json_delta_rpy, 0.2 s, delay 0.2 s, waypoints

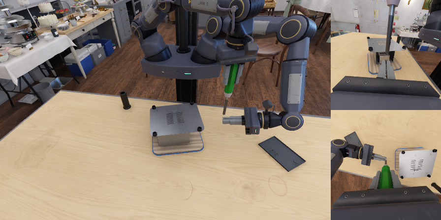R 462 258 327, 0 0 -100, 36 -93 0, 27. L 461 268 132, 0 -98 -19, -100 0 1, 2. Camera 1000 199 657, -71 -25 -66, -26 96 -8

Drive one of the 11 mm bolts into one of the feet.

{"right": {"position": {"x": -0.8, "y": 0.9, "z": 0.4}, "rotation": {"roll": 0.1, "pitch": -0.1, "yaw": 0.0}, "grip": 0.00}, "left": {"position": {"x": 0.0, "y": 0.0, "z": -2.0}, "rotation": {"roll": -6.9, "pitch": -0.3, "yaw": 0.0}, "grip": 0.00}}
